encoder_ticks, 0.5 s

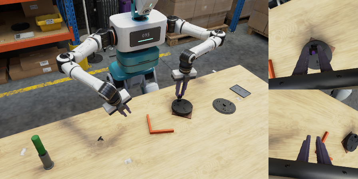R joints 92 55 -92 81 -61 90 20, 467 -264 130, -21 41 -89, -6 90 43, 17. L joints 89 32 -89 106 -90 90 -117, 424 100 94, -1 -2 -100, 19 98 -2, 25. Torso joints 290. Base. Camera 1163 -539 927, -69 32 -65, 42 91 0
3097,2674,996,2973,1351,3073,2274,17,3056,2412,1039,3254,1020,3071,718,25,290,0,0,2048

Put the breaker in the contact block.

3190,2734,859,3023,1290,2998,2864,17,3071,2412,1012,3251,1027,3058,724,15,281,0,0,2048
